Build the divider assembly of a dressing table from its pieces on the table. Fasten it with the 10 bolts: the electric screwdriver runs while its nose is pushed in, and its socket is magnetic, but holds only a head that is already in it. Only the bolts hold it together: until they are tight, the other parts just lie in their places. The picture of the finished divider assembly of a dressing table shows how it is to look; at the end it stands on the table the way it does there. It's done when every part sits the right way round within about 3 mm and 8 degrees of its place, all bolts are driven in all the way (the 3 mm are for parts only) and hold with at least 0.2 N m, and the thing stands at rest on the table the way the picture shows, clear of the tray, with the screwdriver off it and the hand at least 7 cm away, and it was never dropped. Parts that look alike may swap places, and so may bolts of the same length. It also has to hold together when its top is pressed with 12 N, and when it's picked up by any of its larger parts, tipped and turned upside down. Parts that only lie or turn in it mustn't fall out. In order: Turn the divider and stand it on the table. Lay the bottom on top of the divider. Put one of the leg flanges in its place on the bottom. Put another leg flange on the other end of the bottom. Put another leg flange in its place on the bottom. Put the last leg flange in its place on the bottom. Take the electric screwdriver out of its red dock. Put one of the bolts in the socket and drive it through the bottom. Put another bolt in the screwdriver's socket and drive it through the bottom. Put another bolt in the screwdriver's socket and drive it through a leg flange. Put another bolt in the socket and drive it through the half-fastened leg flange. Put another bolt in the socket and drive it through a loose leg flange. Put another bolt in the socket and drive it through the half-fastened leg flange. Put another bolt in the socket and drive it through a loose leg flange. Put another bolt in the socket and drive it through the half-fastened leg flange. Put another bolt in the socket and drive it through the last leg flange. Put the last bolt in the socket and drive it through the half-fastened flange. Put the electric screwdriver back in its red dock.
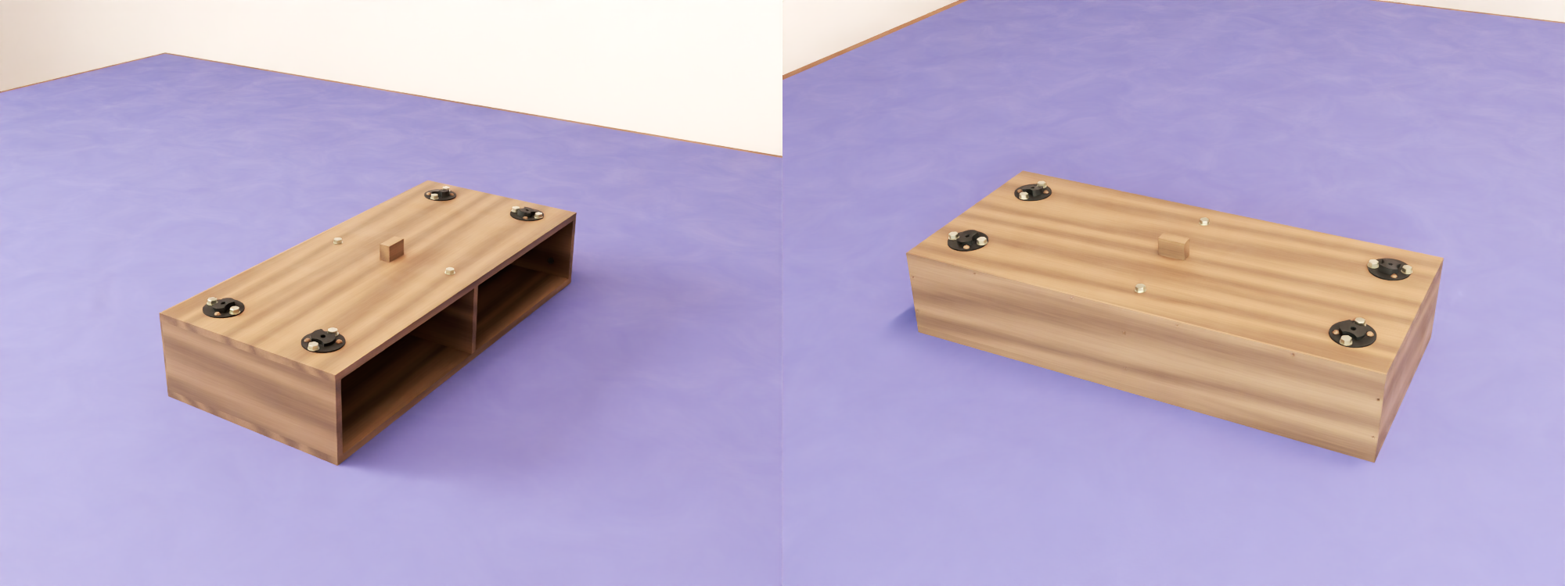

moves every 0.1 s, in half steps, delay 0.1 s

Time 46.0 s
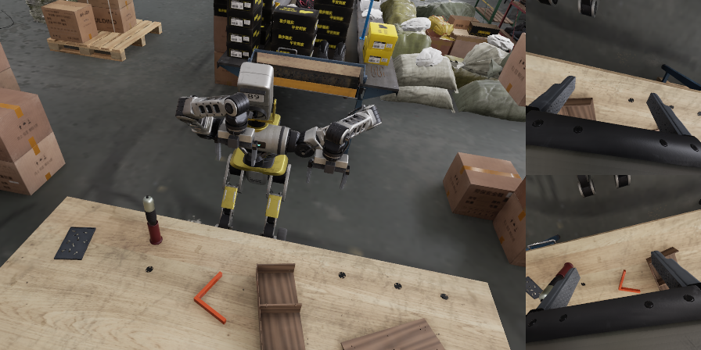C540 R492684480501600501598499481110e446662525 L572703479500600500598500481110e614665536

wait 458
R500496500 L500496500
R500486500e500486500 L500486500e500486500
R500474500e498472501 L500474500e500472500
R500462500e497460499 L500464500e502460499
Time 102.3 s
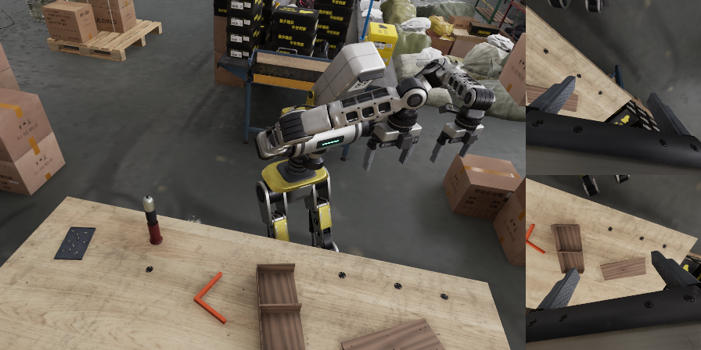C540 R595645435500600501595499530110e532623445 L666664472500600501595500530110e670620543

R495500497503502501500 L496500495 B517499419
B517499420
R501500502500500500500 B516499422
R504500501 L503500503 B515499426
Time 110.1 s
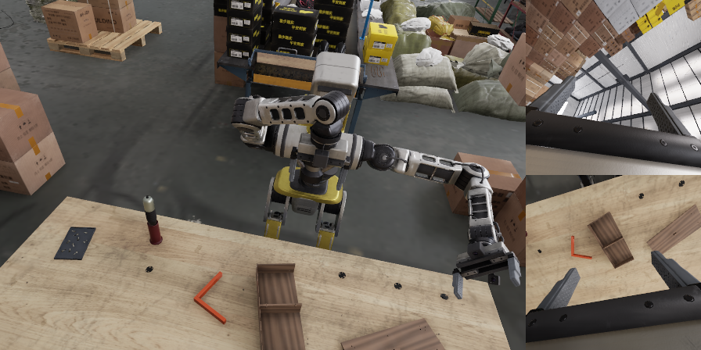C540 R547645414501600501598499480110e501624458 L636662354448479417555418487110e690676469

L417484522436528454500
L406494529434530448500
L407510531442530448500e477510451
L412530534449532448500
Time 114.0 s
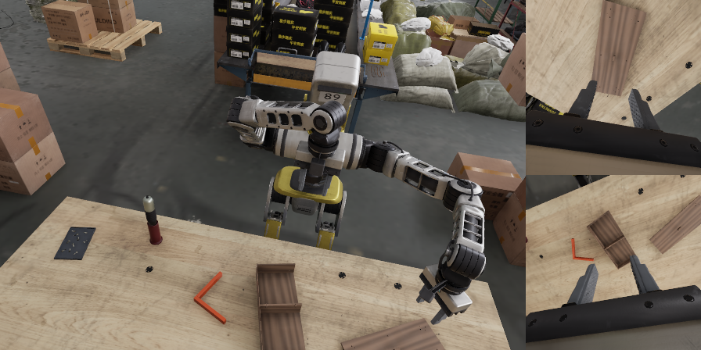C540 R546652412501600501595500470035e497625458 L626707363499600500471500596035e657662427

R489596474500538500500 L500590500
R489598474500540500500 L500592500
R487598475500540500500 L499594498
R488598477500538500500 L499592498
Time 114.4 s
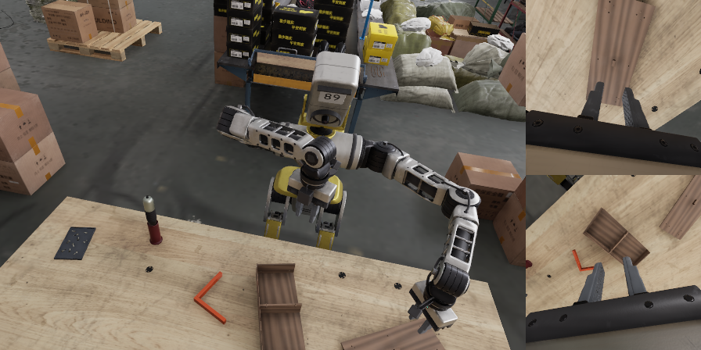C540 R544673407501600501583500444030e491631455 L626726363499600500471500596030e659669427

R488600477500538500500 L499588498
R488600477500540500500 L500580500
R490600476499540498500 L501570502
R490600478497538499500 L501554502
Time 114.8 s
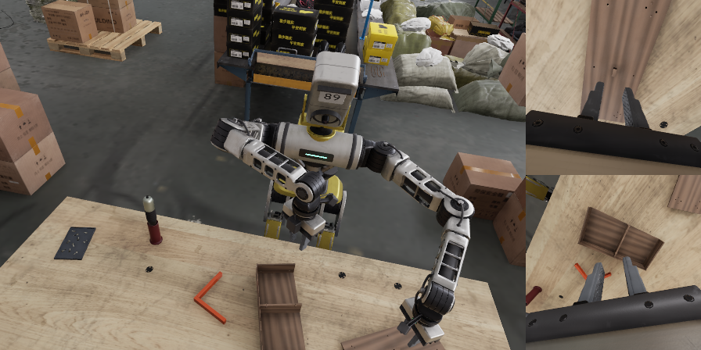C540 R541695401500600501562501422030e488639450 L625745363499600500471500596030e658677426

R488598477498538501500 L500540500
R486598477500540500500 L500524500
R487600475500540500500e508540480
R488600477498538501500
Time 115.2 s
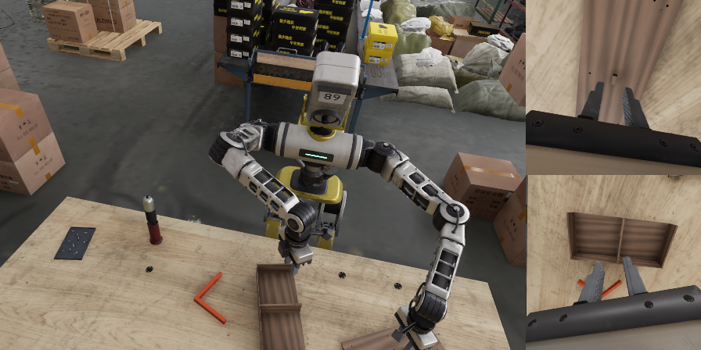C540 R539717396501600501537501407030e488648446 L625755363499600500471500596030e657681425

R490598478498536501500
R492590482500528500500
R492580488500518500500
R496564495
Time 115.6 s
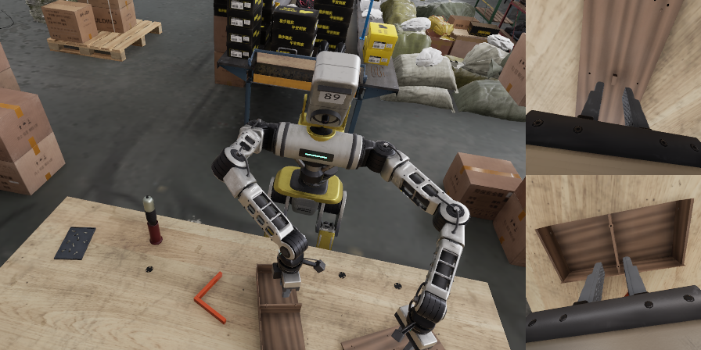C540 R536738392501600501511501401030e490658441 L626755363499600500471500596030e657681425

R497546499
R500524500
R500508500
hold
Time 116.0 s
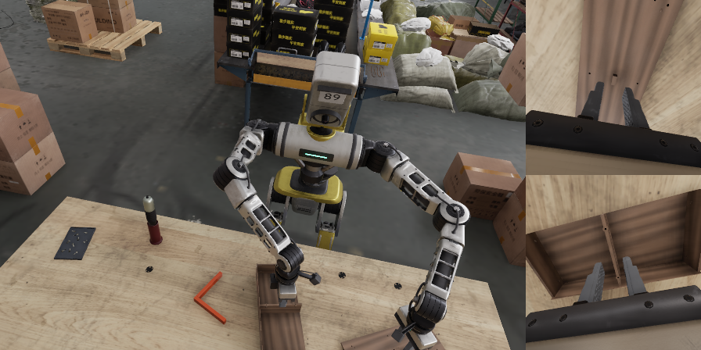C540 R536749391501600501508501400030e491664440 L626755363499600500471500596030e657681425

R500500500
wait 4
R500500500500502500500
hold
hold
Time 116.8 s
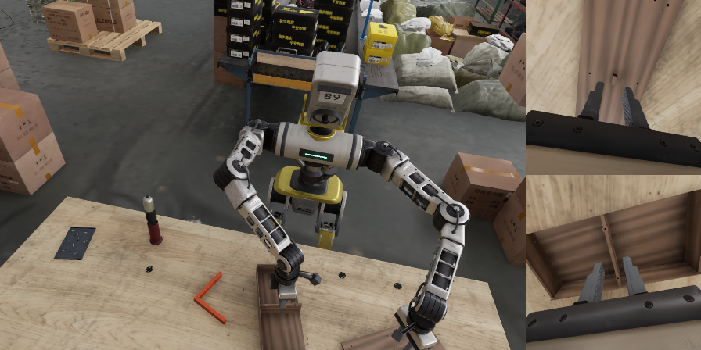C540 R536749391501600500507500400030e491665440 L626755363499600500471500596030e657681425

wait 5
R500508500
R500526500
R500540500
R500544500
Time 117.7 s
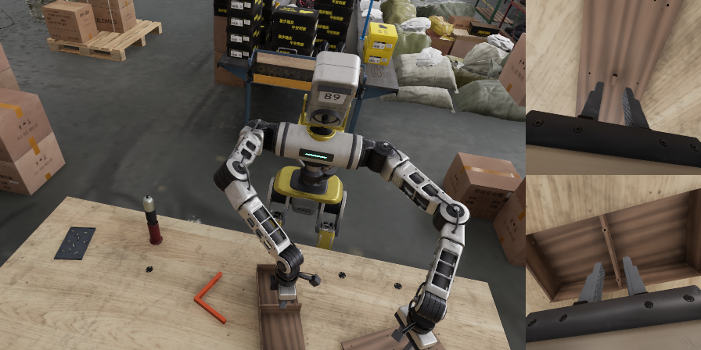C540 R536751391500600500507500400030e492666440 L626755363499600500471500596030e657681425

R500540500
R500532500
R500520500e508506497
R500510500
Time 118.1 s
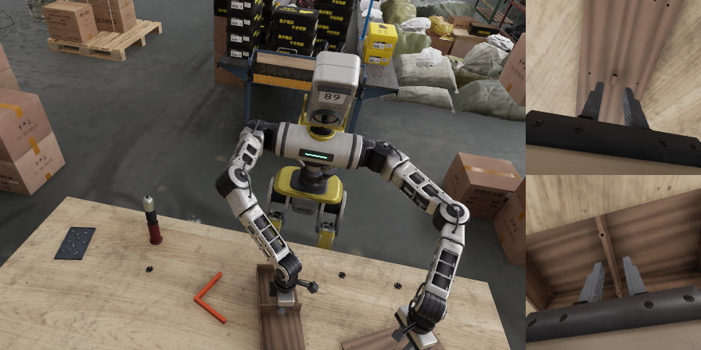C540 R536760391501600500507500400030e493671439 L626755363499600500471500596030e657681425

R500502500500500500470
hold
hold
hold
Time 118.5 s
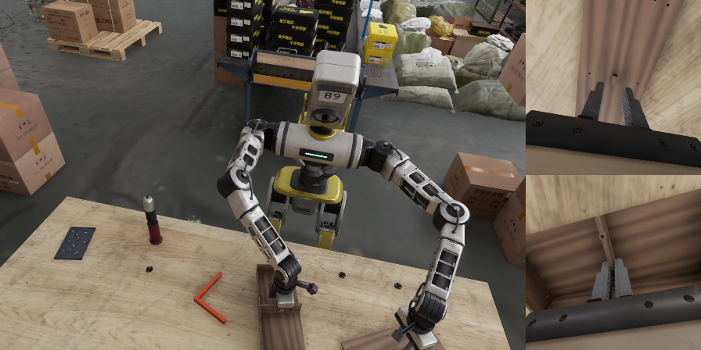C540 R536761391500600501507501400004e494672439 L626755363499600500471500596030e657681425

hold
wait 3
R500492500
R500474500
R501456504500494500500
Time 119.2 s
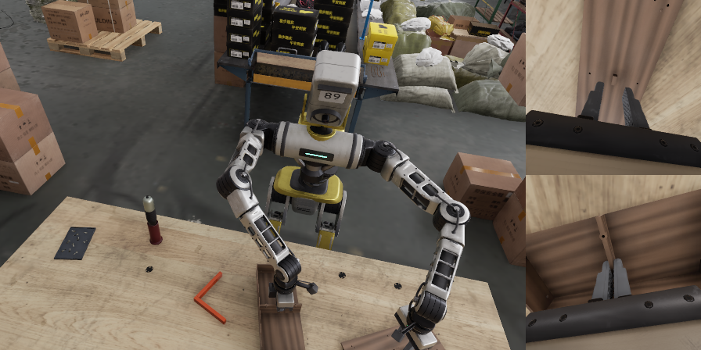C540 R536760391500600501507501400004e494671439 L625755363499600500471500596030e657681425

R499450517500482500500
R499460528500472500500
R499478534500464500500
R501492540500460500500
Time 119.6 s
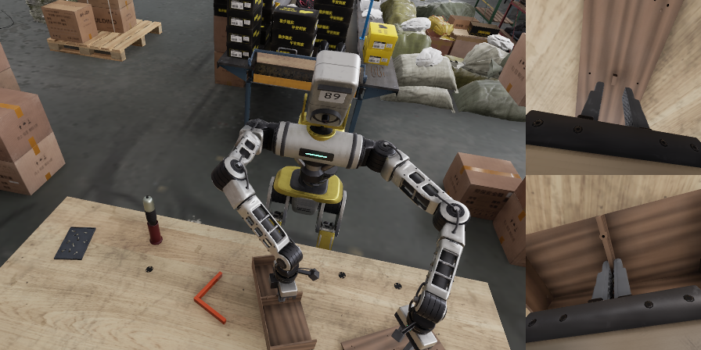C540 R536751395500600500522500403004e490664440 L626755363499600500471500596030e657681425

R501498542500458500500
R501498540500458500500
R501498540502458499500
R501498540502458499500
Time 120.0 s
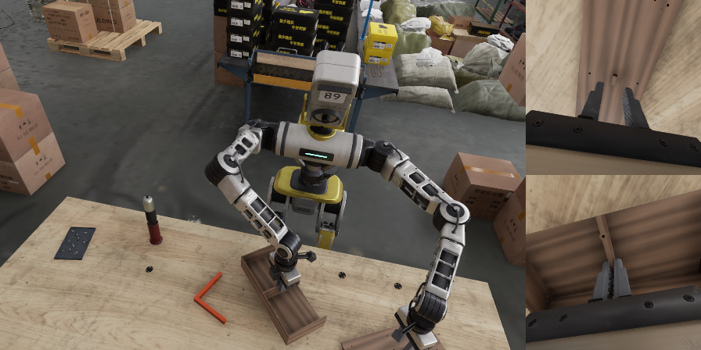C540 R536751404501600500552499415004e485662442 L626755363499600500471500596030e657681425

R501498540500458500500e488488508
R501502540500460500500
R500510538500464500500
R499520530500470500500
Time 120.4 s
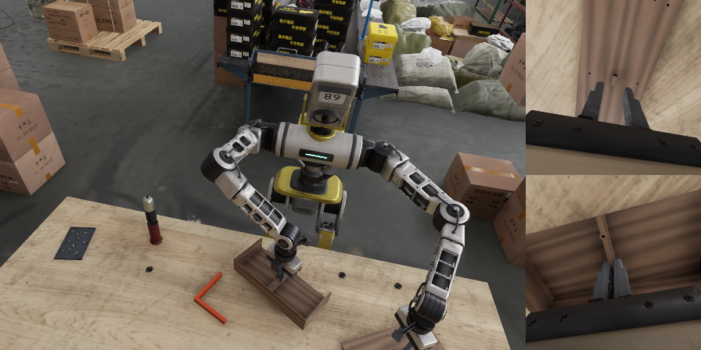C540 R536751413501600500576499435004e482660444 L626755363499600500471500596030e657681425

R499532517501484502500
R500538506
R500532500500500500500
R500522500
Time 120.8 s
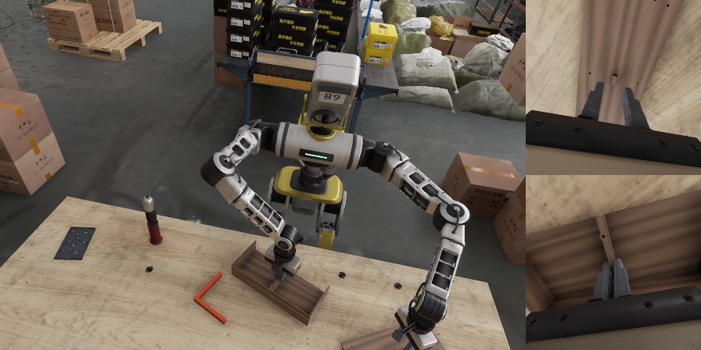C540 R536758416500600500582500443004e482663443 L626755363499600500471500596030e657681425

R500514500
R500508500
hold
hold
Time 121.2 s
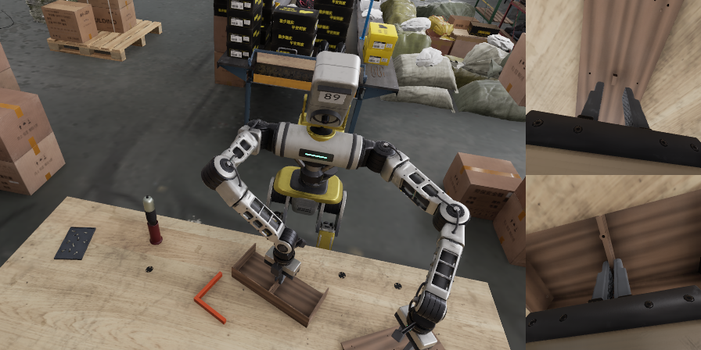C540 R536761416500600500582500443004e482665443 L626755363499600500471500596030e657681425

hold
hold
R500500500
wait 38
R500500500500500500526 L500510500
L501530502
L501544502
L501544502
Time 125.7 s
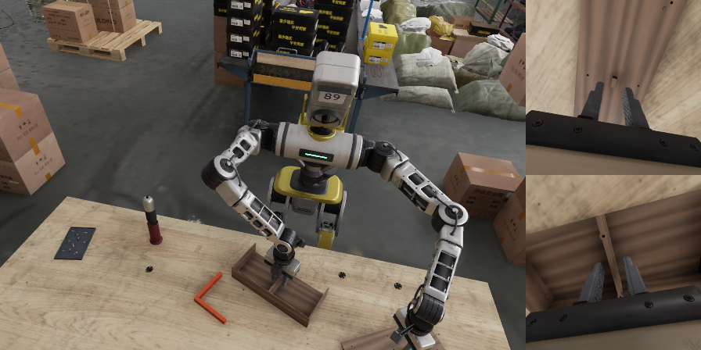C540 R536761416500600500582500443030e482665443 L626759363499600500471500596030e656683425

R500490500 L499538503
R500472500 L498530501
R494454502 L499518498
R480440504e475458521 L500508500
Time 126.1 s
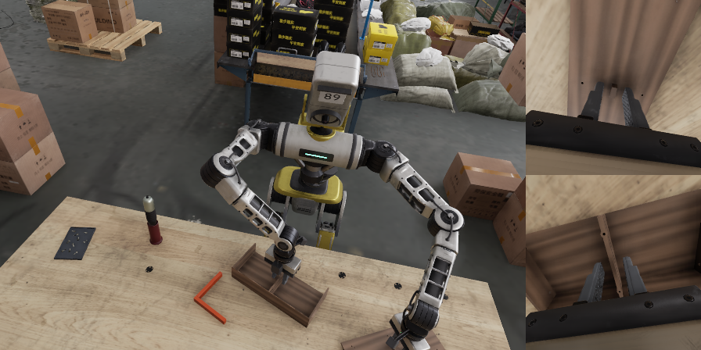C540 R536757416500600500582500443030e482664443 L625766363499600500471500596030e654687425

R456442508500502500500 L501500502500498500470e499494498
R429458515500504500500 L500498500
R414470521502504499500
R412474521502504499500
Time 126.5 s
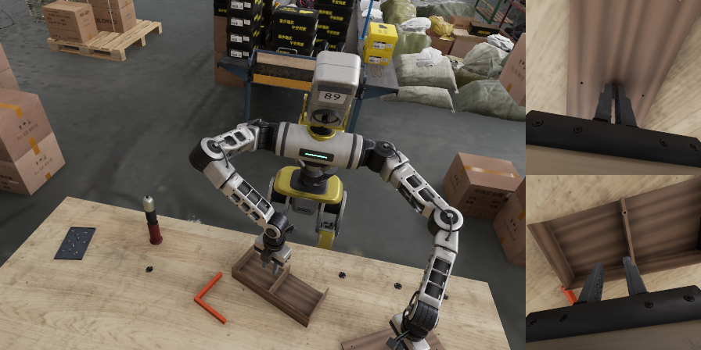C540 R524746418501600500581499442030e473655450 L626767363499600500470500595007e654686424

R412472521500506500500e424502564
R412472519501506502500
R412474519501504502500 L498490501
R412474521500504500500e439520575 L498468501
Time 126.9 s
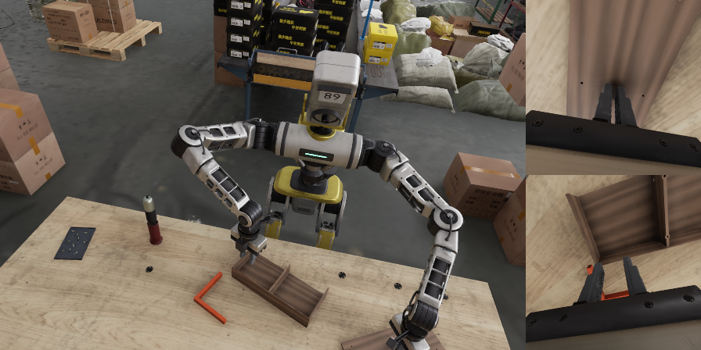C540 R505740422501600500579499439030e456655463 L625767363499600500470500595007e654686424

R410472522500506500500 L493442504500504500500
R410472522 L481424513500508500500
R418474519501504502500 L465418522500510500500
R425478517503504501500e471520558 L451420531500514500500
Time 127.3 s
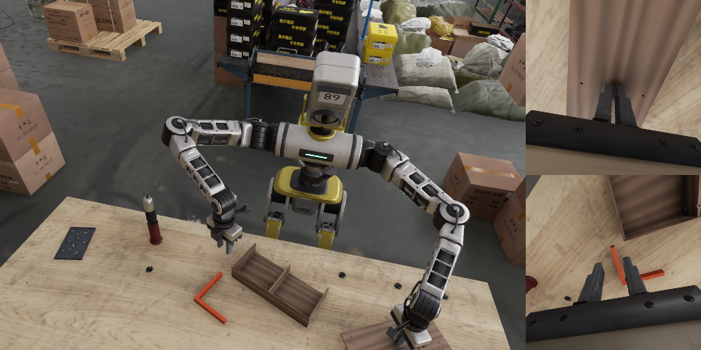C540 R486734427501600500577499436030e444658480 L622754365499600500474500596007e657681425

R439482514501504502500 L439426538500518500500
R457488510 L432436542502520499500
R477492506500502500500 L424448545502522499500
R490496501 L419462548500524500500
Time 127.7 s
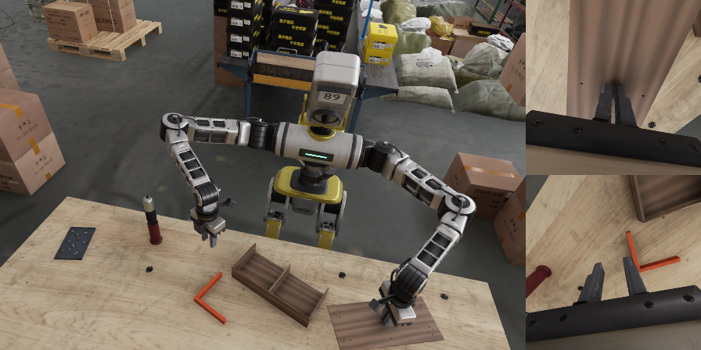C540 R474731430501600500576499435030e439661491 L609739374500600500487500599007e658674426

L414478550500526500500e471482484
Re499504498 L412490553502526499500
L410498553503526501500
L411500555501526502500e453496480
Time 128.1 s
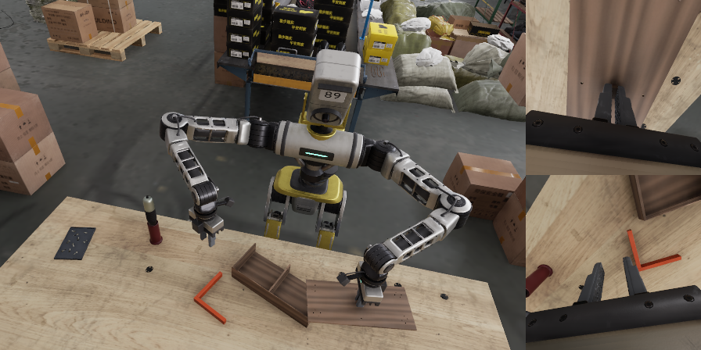C540 R473730430501600500575499434030e439661492 L590735385500600500506500600007e652671422

L411498555501526502500
L411500555500526500500
L410500553500526500500
L412500553500526500500
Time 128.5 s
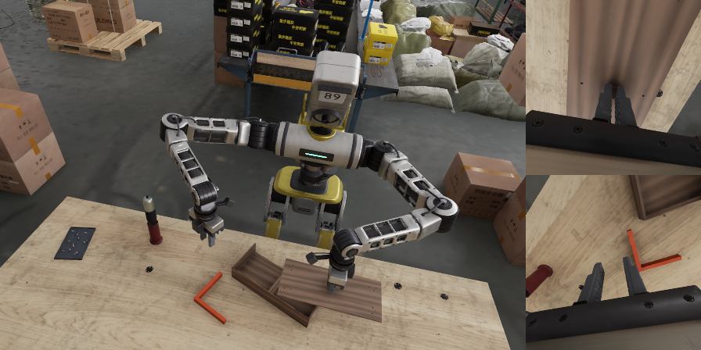C540 R473730430501600500575499434030e439662492 L570734396500600500526500597007e640671418

L414504552501526502500
L414508552501526502500
L414516550500524500500
L414522550500524500500
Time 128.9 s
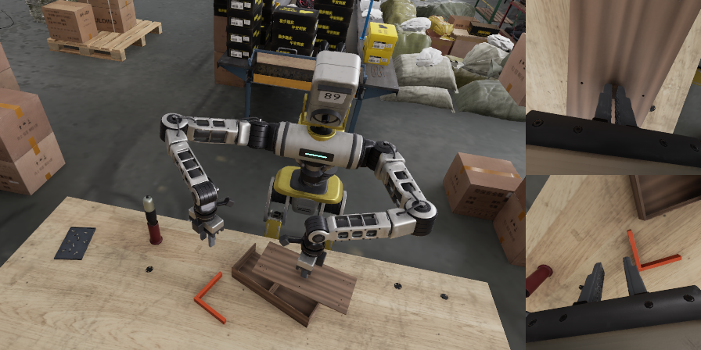C540 R473730430501600500575499434030e439662492 L551736408500600500544500590007e625672415

L426534544500522500500
L450548532501516502500
L472550518499508503500
L490542508e486516503
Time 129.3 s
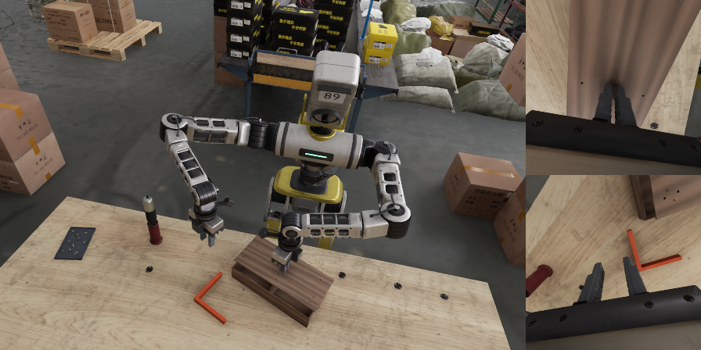C540 R473730430501600500575499434030e439662492 L537745416500600501556500583007e609676415

L498528501
hold
hold
L500498500
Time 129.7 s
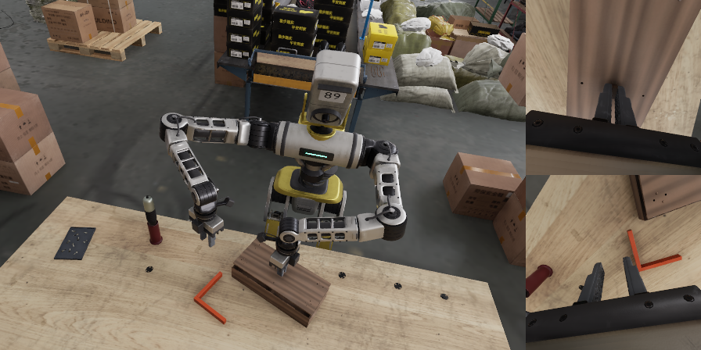C540 R473730430501600500575499434030e439662492 L537750416499600500557500582007e607679415

hold
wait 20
L500510500
L501522502
L499522503502500499500
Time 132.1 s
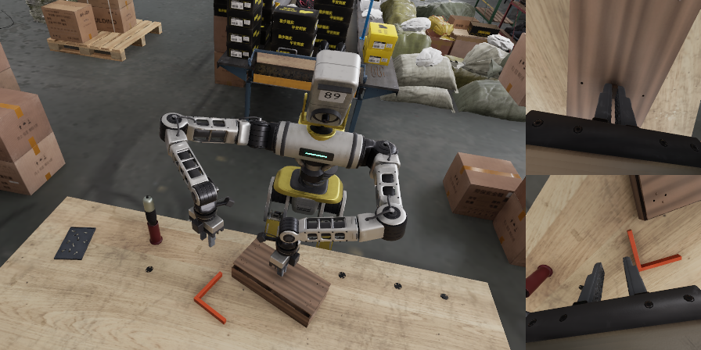C540 R473730430501600500575499434030e439662492 L537750416499600500557500582007e607679415

L498516501
L499510498
L499506498
L497504499
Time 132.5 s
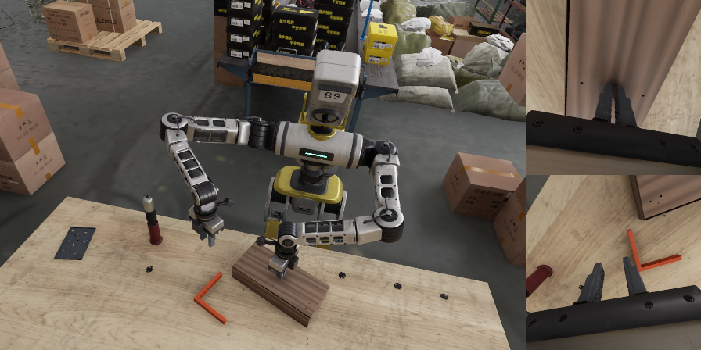C540 R473730430501600500575499434030e439662492 L537754416500600501557500582007e606682416

L497502499
L497502497
L497502497
hold
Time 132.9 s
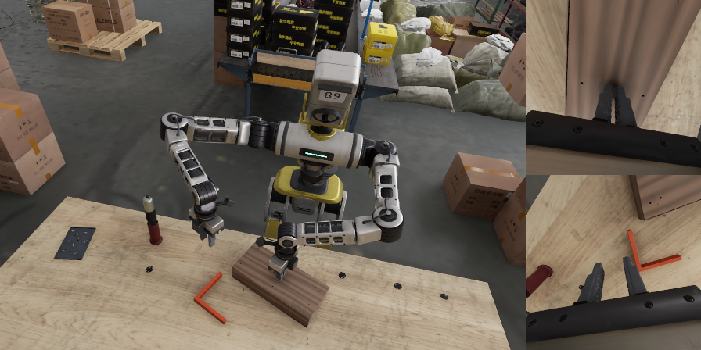C540 R473730430501600500575499434030e439662492 L536755416500600500557500582007e606682416

hold
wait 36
L499502498500500500523
hold
hold
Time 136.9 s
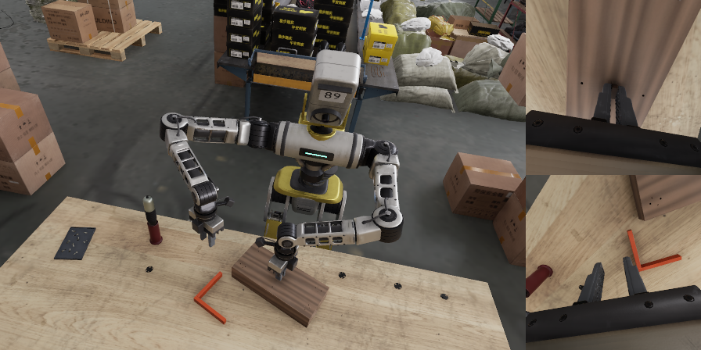C540 R473730430501600500575499434030e439662492 L536755415500600500557500582025e606682416

hold
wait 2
L500498500
L501482502
L501462502
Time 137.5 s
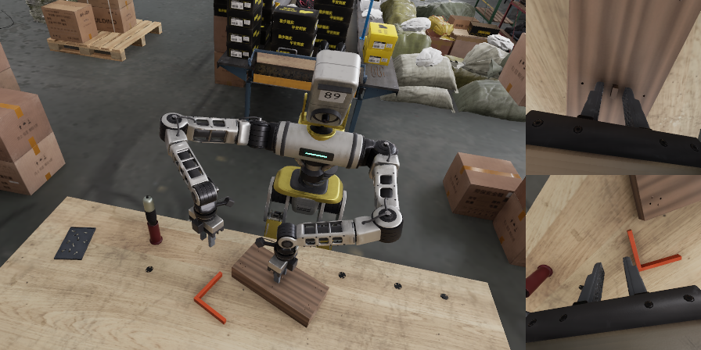C540 R473730430501600500575499434030e439662492 L536754415500600501557500582030e606682416

L519450500500492500500
L544452498500482500504
L571470497500472500500
L592494497500464500500
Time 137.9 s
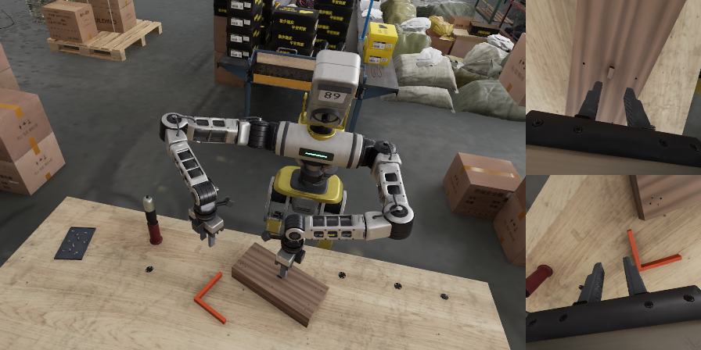C540 R473730430501600500575499434030e439662492 L542745416499600500549500587034e611677415

L602506495500460500500
L604508496502460499500
L604508496501460497500
L605508498499460498500e597492526
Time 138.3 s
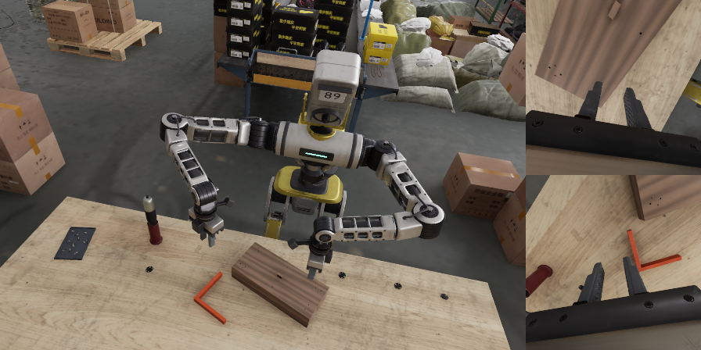C540 R473730430501600500575499434030e439662492 L564745415499600500521500598034e632675416

L604506496500460500500
L602506497502458499500
L603508499502458499500
L602508497499460498500
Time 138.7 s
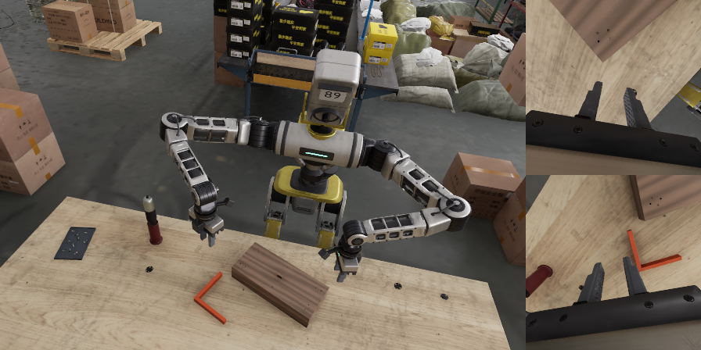C540 R473730430501600500575499434030e439661492 L587747414499600500490500599034e654675423

L601508498499460498500
L601508498500460500500
L602508497502460499500
L602506497502460499500
